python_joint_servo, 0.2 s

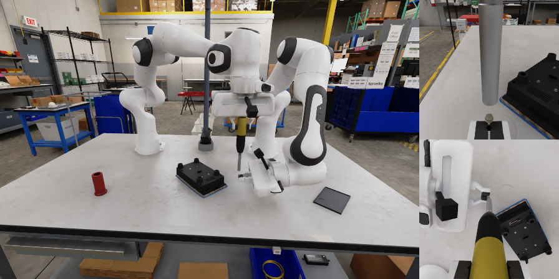R joints 38 32 12 77 -7 72 41, 544 164 314, 0 0 -100, 17 -98 0, 30. L joints -22 35 22 126 78 73 22, 546 176 115, 0 -99 -13, -100 0 0, 2. Camera 1169 94 487, -94 -6 -34, -6 100 1
right.servo_j([0.671, 0.554, 0.209, 1.340, -0.116, 1.260, 0.711])
right.gripper.move(0.030)
left.servo_j([-0.389, 0.616, 0.377, 2.208, 1.370, 1.271, 0.388])
left.gripper.move(0.002)

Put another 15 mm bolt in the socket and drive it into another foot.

right.servo_j([0.671, 0.559, 0.209, 1.355, -0.118, 1.239, 0.713])
right.gripper.move(0.001)
left.gripper.move(0.000)
